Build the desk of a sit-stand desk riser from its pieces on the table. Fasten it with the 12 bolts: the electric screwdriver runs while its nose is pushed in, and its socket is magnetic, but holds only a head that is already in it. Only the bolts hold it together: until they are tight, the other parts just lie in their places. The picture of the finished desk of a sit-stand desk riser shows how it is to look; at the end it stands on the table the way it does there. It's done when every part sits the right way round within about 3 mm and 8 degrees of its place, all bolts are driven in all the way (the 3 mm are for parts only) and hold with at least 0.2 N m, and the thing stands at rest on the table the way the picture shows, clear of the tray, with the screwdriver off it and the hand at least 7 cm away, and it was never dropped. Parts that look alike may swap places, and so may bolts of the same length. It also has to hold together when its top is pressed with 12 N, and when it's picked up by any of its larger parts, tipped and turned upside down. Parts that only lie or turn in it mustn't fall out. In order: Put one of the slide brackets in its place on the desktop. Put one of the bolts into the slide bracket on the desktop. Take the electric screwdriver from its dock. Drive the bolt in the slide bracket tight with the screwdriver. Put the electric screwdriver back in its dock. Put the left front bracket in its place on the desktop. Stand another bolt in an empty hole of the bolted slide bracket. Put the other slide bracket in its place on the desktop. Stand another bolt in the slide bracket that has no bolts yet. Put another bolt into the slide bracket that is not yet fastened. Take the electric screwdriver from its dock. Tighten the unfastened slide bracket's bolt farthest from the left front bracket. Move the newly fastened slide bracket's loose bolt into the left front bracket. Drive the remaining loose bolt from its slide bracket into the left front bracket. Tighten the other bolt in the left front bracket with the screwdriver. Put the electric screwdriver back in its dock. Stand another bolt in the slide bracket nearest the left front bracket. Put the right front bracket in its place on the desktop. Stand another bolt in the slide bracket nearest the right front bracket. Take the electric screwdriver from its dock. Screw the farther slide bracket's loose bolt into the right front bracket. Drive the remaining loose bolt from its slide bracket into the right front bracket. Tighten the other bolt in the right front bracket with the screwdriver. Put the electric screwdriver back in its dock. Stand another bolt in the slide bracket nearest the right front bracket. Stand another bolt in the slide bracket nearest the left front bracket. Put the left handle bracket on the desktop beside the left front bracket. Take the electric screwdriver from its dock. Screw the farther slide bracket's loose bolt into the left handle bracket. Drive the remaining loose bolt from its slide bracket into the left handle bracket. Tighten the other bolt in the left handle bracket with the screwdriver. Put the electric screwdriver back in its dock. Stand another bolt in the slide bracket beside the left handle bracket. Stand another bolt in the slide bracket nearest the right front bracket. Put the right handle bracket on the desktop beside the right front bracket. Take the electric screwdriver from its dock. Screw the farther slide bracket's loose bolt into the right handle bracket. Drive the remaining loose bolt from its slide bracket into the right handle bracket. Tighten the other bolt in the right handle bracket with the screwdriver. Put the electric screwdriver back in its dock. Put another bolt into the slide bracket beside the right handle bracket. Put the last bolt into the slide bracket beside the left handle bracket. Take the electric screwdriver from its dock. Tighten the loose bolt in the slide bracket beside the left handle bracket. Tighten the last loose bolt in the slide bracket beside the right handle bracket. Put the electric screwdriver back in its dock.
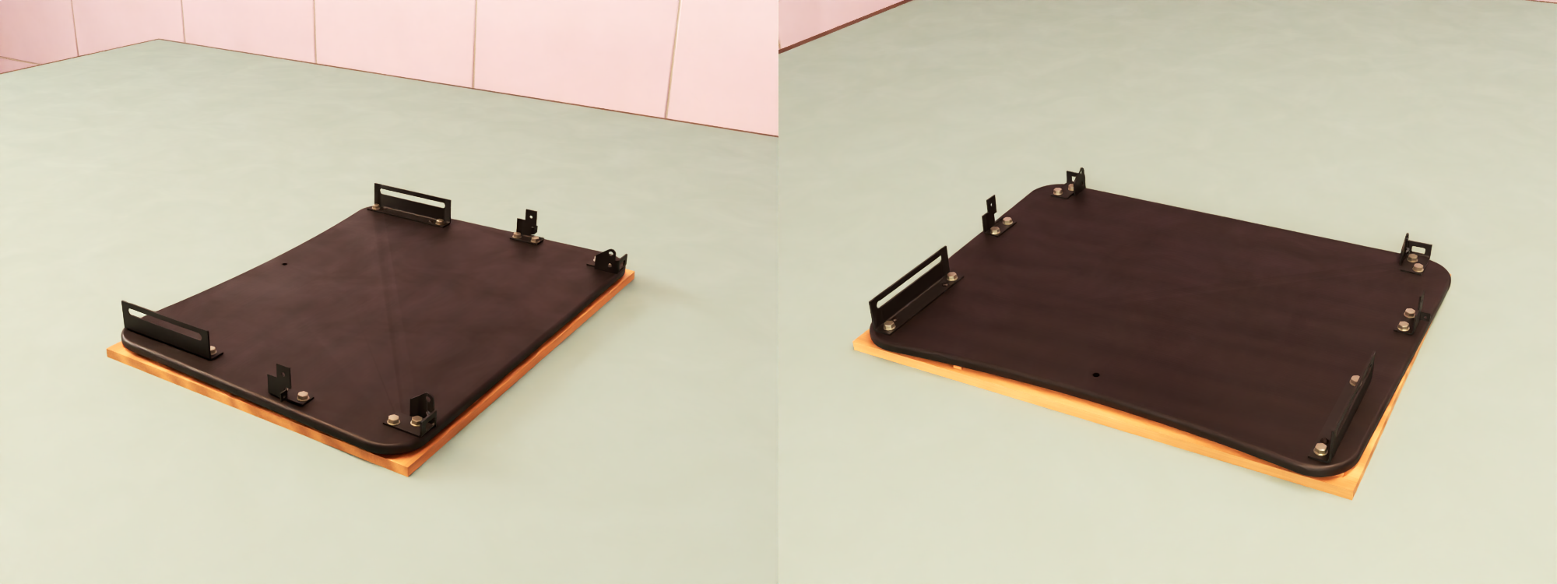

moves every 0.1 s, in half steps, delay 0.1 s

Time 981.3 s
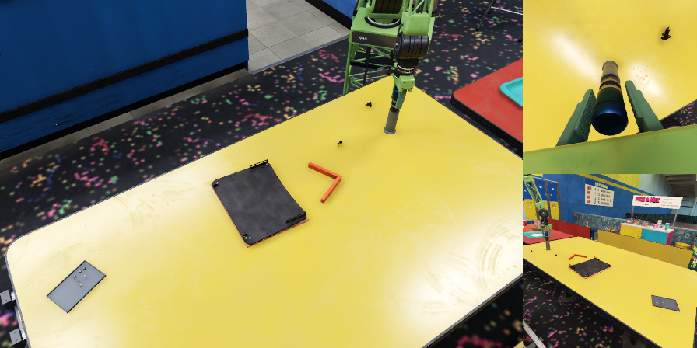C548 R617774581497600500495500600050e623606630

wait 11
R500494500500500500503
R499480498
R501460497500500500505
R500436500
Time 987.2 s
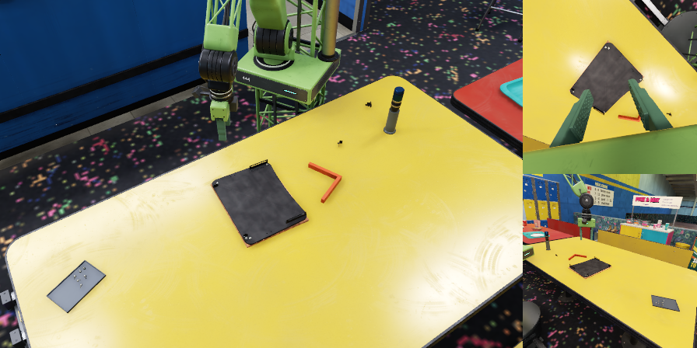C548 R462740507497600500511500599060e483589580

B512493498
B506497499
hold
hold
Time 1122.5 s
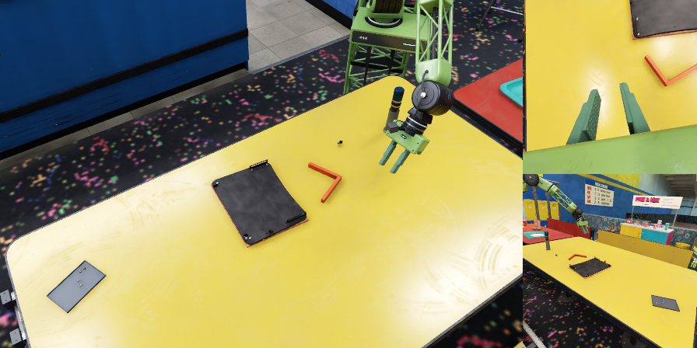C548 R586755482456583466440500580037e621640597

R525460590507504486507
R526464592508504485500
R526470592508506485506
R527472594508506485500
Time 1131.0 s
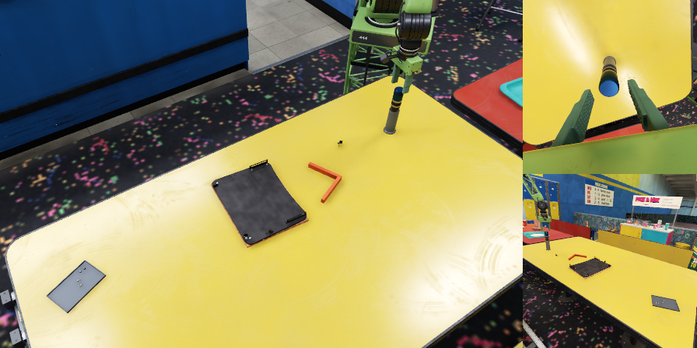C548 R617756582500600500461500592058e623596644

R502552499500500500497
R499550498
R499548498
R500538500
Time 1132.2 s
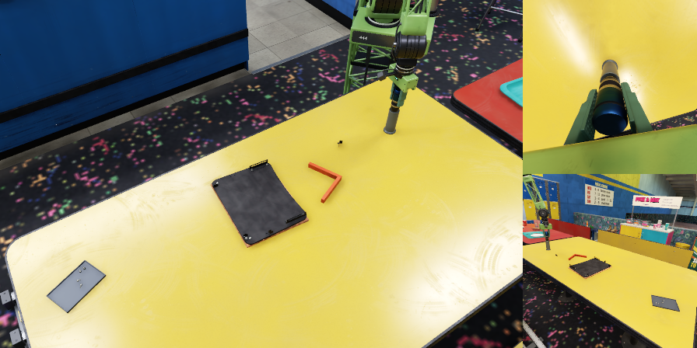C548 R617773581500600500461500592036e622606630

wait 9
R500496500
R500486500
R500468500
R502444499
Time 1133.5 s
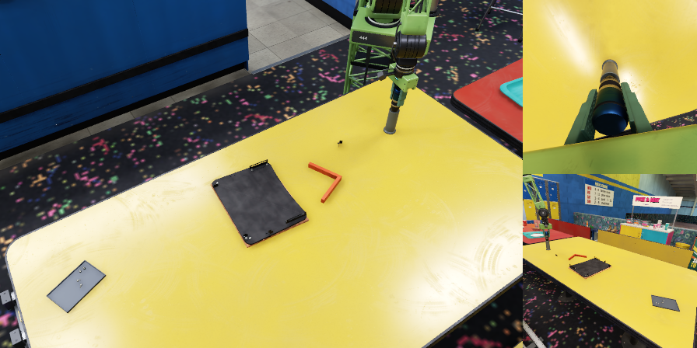C548 R617772581500600500461500592036e622605631

R502426499
R500418500
R499420498
R499426498
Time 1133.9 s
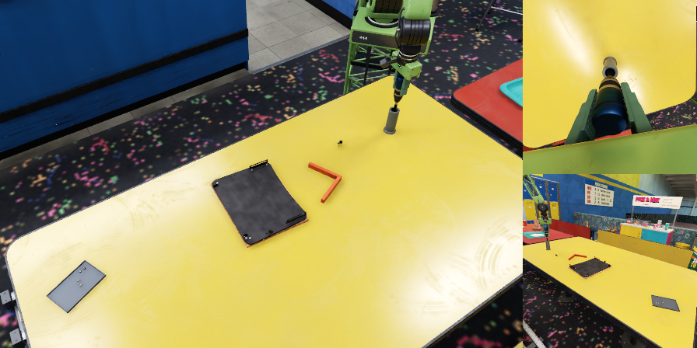C548 R617758581500600500461500592036e623597642

R498434501
R499448503
R499466503
R500484500
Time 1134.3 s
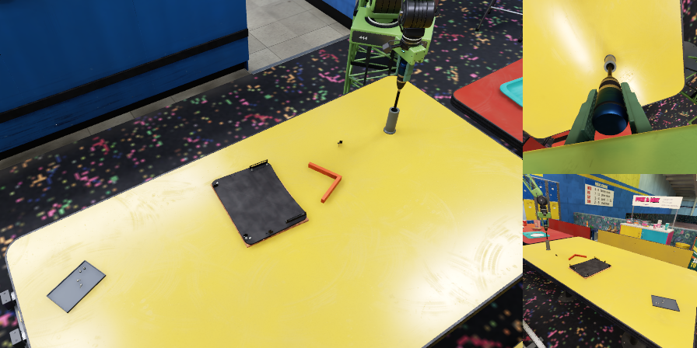C548 R617744581500600500461500592036e624591653

R500494500
hold
hold
hold
hold
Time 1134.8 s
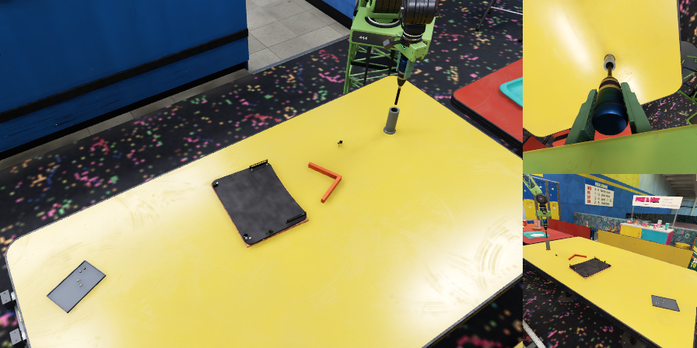C548 R617742581500600500461500592036e624590655

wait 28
R500488500
R500474500
R501456502
R501442502
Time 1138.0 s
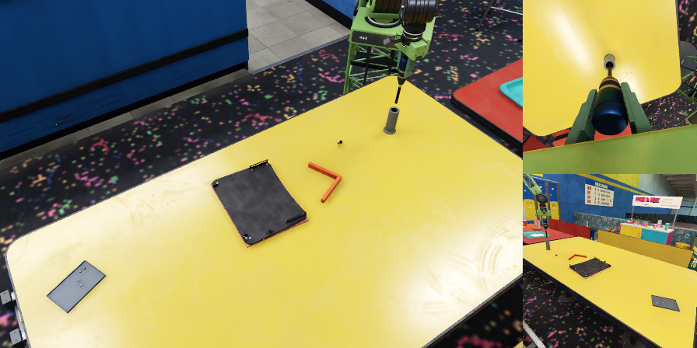C548 R617740582500600500461500592036e625589656

R501442502
R500456500
R501474497
hold
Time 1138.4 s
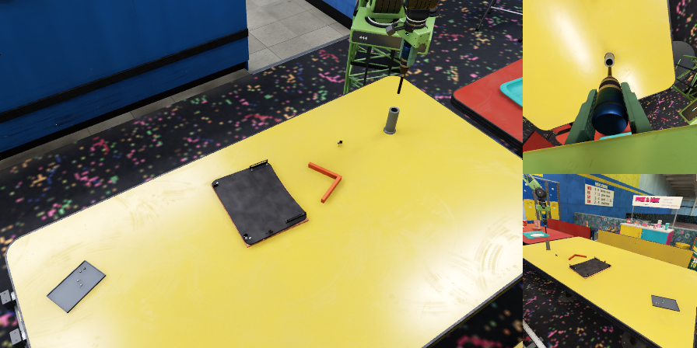C548 R617729582500600500461500592036e625586664

R500496500
hold
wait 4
B501500500
B505497500
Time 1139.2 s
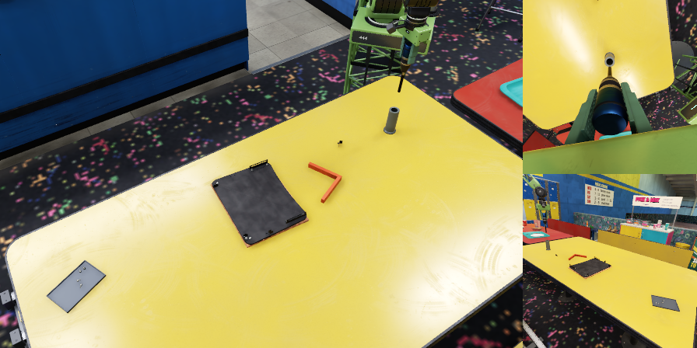C548 R617728581500600500461500592036e625585665

B511491500
B519484500
B528478500
B535473500
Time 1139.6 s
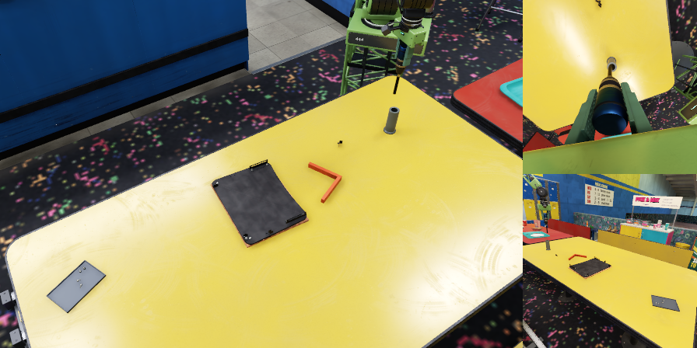C548 R611728578500600500461500592036e621585662

B540468500
B544465500
B548462500
B551459499
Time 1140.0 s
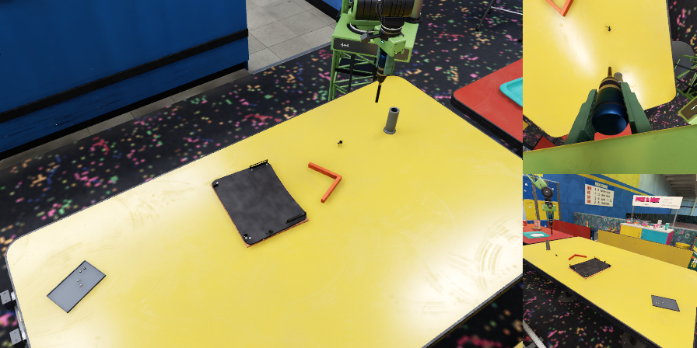C548 R592728565500600500461500592036e603585650

B553458499
B554458500
B553458500
B551459500
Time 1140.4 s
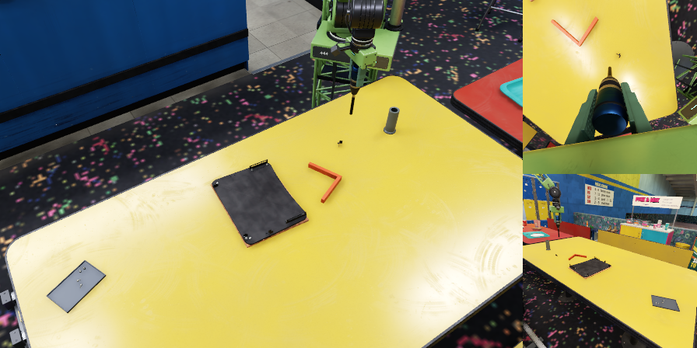C548 R567728550500600500461500592036e578585635

B549461500
B545465500
B539469500
B533474500
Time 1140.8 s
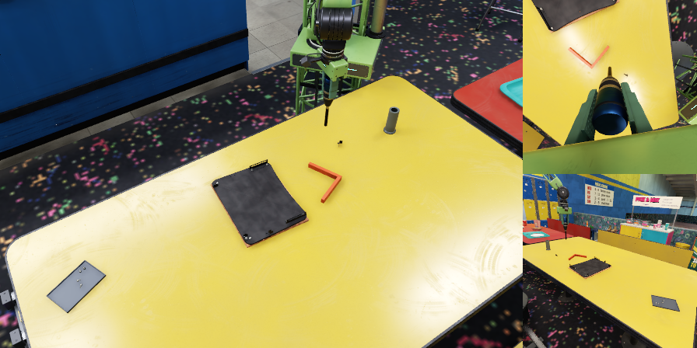C548 R544728536500600500461500592036e555585620

B527479500
B519484500
B512491500
hold
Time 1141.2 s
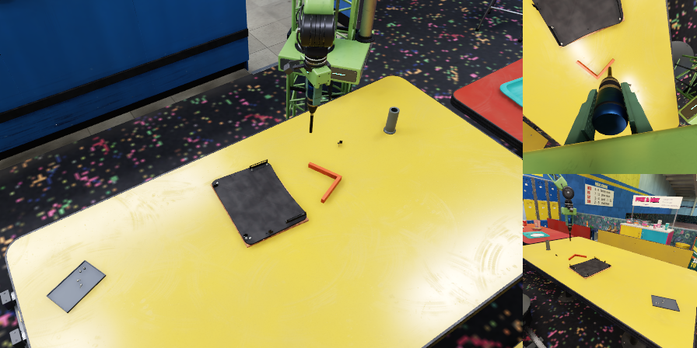C548 R532728529500600500461500592036e542585612

hold
hold
hold
hold
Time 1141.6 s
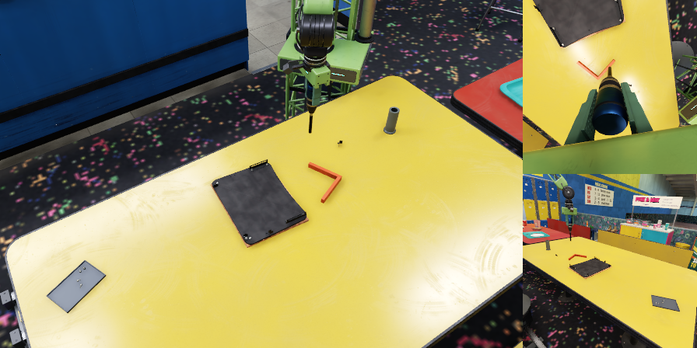C548 R532728528500600500461500592036e541585612

hold
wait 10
R493504499
R479512499
R459524498500498500500
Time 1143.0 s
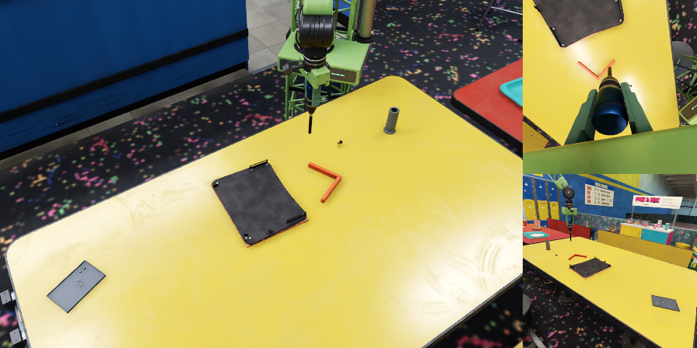C548 R532728528500600500461500592036e540585611

R441534497
R429542496500496500500
R424546499
R422546500500496500500
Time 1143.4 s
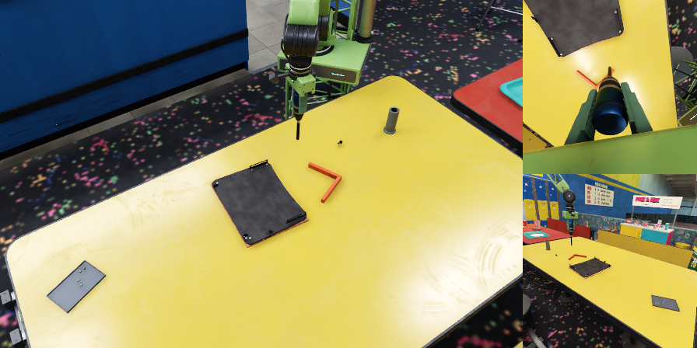C548 R520735528500600500460500591036e534589606

R424544499
R424546499501496502500
R423548497499496503500
R420548496
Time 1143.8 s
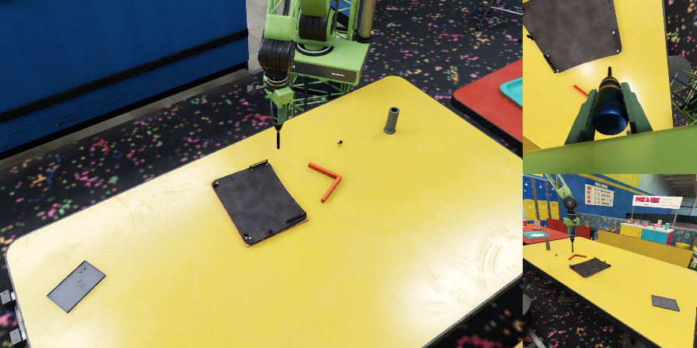C548 R503746528500600500457500590036e524594598

R422546495500498500500
R429544496500496500500
R438538496
R456528497
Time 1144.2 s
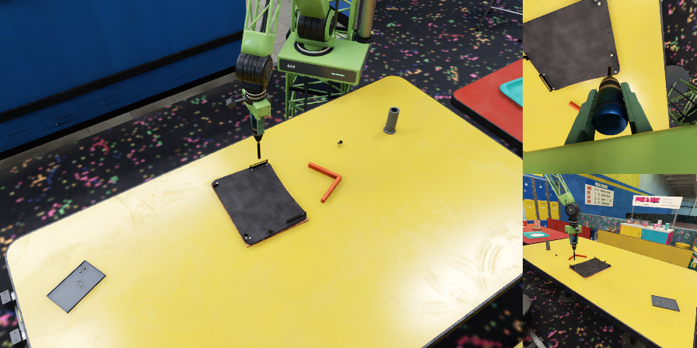C548 R487757527500600500455500589036e512601590

R475524499
R490516498500498500500
R497504499
hold
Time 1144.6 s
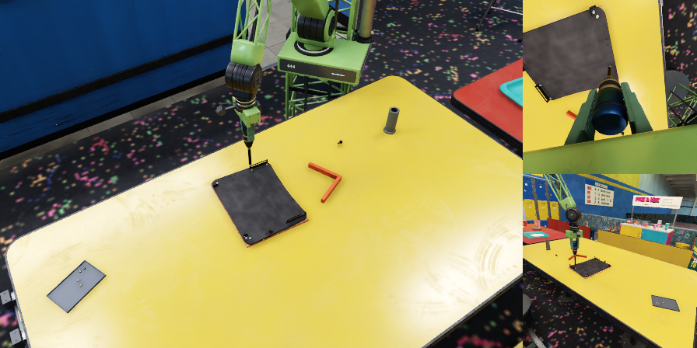C548 R480762526500600500454500589036e507605587

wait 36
R501500502
R504506503
R506510504
R507512501
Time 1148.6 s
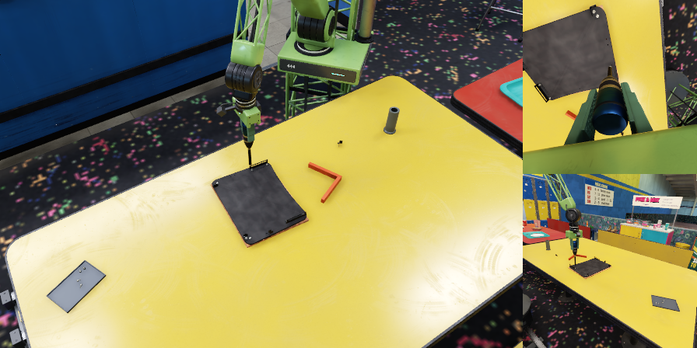C548 R481763526500600500454501589036e506605586

R504514500
R503516501
R501516502
R500514500
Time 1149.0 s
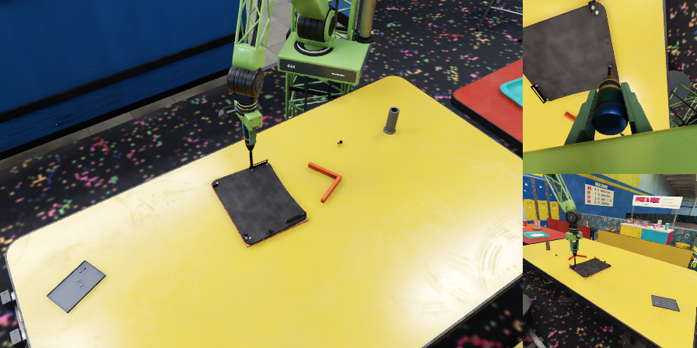C548 R482766527500600500454500589036e506606584

R500510500
hold
R500498500
hold
